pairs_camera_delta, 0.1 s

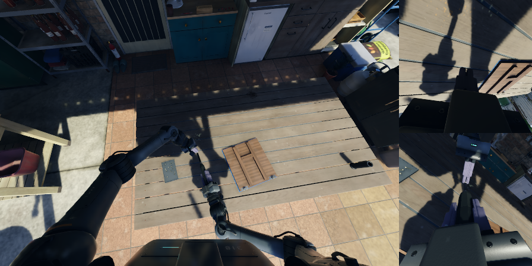R 33 253 813, -29 -70 65, 59 -67 -46, 29. L -26 120 922, 45 42 79, 83 -53 -19, 2. Base. Head 0 69. Camera 1002, 0 -36 -93

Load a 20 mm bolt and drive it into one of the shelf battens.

R: position x=+0 y=+0 z=-1 rotation rx=+0.2 ry=-0.1 rz=+0.0 grip=-29 | L: position x=+0 y=+1 z=+0 grip=-2
